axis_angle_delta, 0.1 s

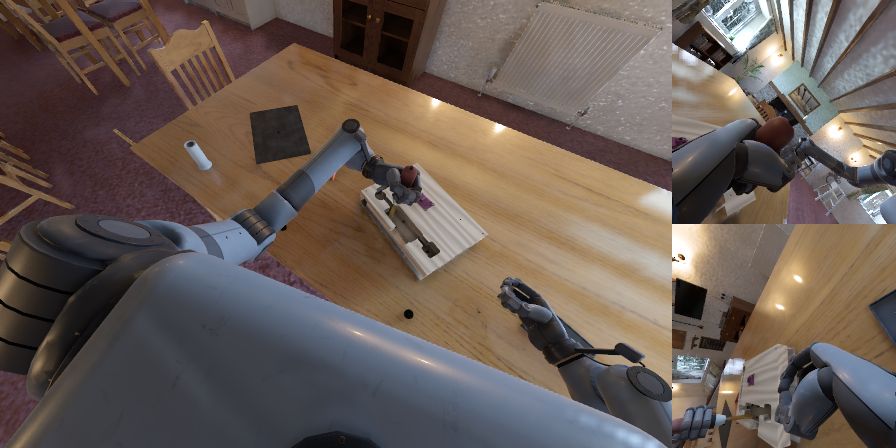R 359 -286 120, 35 94 1, 77 -29 -57, 0, tips 18 39 107, 24 50 109, 6 43 72, -13 41 64. L 430 -34 211, -91 -42 3, -42 91 -1, 0, tips 38 -58 105, 24 -36 71, 6 -36 71, -12 -31 66. Base. Head 21 62. Camera 110 23 648, 44 17 -88, 36 -93 0

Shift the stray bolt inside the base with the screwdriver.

right position: 0.0 0.0 0.0; thumb: 0.0 0.0 0.0; index: 0.0 0.0 0.0; middle: 0.0 0.0 -0.1; ring: 0.0 0.0 0.0
left position: -0.1 -0.4 0.1; rotation: -0.45 -0.89 0.05 0.5; thumb: -0.1 -0.6 -0.3; index: 0.1 -0.7 -1.6; middle: 0.0 -0.8 -1.3; ring: -0.1 -1.0 -1.1
base: 0.0 0.0 0.0
